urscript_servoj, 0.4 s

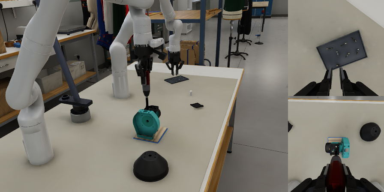R joints 17 30 -45 84 22 75 -62, 390 -2 264, 0 0 -100, 2 -100 0, 30. L joints -37 34 25 113 -22 38 -46, 294 660 76, 0 0 -100, 84 54 0, 18. Camera 821 -890 605, -41 82 -39, 90 42 -6
servoj([0.2995, 0.5226, -0.7796, 1.4659, 0.3783, 1.3077, -1.0899]) # right
rq_move(166) # right
servoj([-0.6538, 0.5869, 0.4304, 1.9792, -0.3900, 0.6559, -0.8086]) # left
rq_move(201) # left

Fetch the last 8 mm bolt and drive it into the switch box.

servoj([0.2939, 0.5246, -0.7801, 1.4806, 0.3779, 1.2881, -1.0901]) # right
rq_move(254) # right
servoj([-0.7537, 0.5545, 0.3075, 1.9781, -0.2671, 0.6478, -0.4342]) # left
rq_move(213) # left
